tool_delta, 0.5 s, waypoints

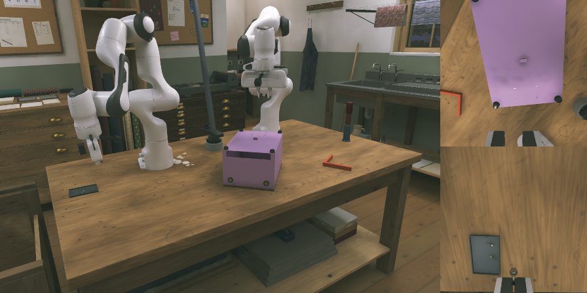R -502 435 1174, 6 99 11, 45 7 -89, 2. L 187 231 1395, 0 100 -1, -92 1 39, 17. Camera 592, -1 32 95, 100 3 0

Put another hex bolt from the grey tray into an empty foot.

R592611417516526487501 L590549427499499511500
